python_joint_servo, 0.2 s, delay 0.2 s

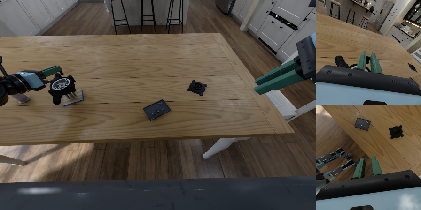R joints 119 72 -57 129 -70 89 2, 403 -253 1048, 22 37 -90, 87 -50 1, 20. L joints 62 73 -39 95 -59 12 -34, 641 429 924, 89 -40 -22, -35 -91 22, 14. Torso joints 357. Base. Head -1 54. Camera 204 -2 1248, 59 -1 -81, -2 -100 0
right.servo_j([2.070, 1.249, -0.988, 2.252, -1.226, 1.557, 0.028])
right.gripper.move(0.020)
left.servo_j([1.085, 1.270, -0.672, 1.652, -1.034, 0.211, -0.597])
left.gripper.move(0.014)
torso.move(0.357)
base.move(0.000, 0.000, 0.000)
head.move(-0.018, 0.943)

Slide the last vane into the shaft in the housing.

right.servo_j([2.068, 1.250, -0.989, 2.252, -1.228, 1.556, 0.028])
left.servo_j([0.640, 1.073, -0.131, 1.652, -0.751, 0.250, -1.252])
left.gripper.move(0.008)
